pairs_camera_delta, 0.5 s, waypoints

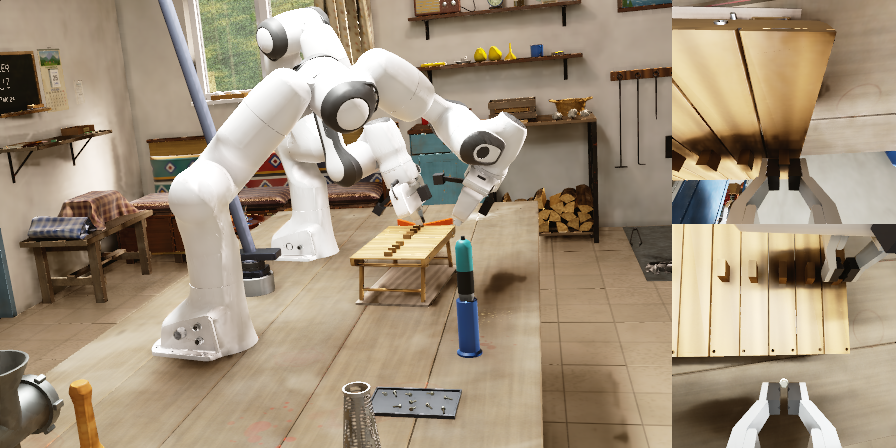R 307 -12 1908, -38 81 44, 36 -31 88, 6. L 219 -9 2014, 40 91 9, 34 -25 91, 7. Camera 579, -9 -97 -22

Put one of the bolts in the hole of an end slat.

R: position x=+0 y=+0 z=+0 rotation rx=-0.2 ry=+0.0 rz=+0.0 grip=-6 | L: position x=-1 y=-5 z=+0 rotation rx=+0.1 ry=+0.0 rz=+0.2 grip=+12
